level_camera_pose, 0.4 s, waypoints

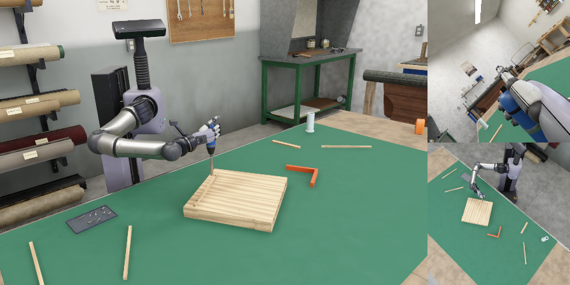R -23 392 1186, 28 -15 95, 96 -6 -29, 0, tips 57 79 66, 18 41 78, 4 36 75, -10 37 73. Base. Camera 654, -2 37 93, 100 4 0
R494598547528485595596494471000t500500500i500500500m500500500r500500500 B500500500

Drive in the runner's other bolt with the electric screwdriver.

R497598555t497501501i500499495m500500495r500499497
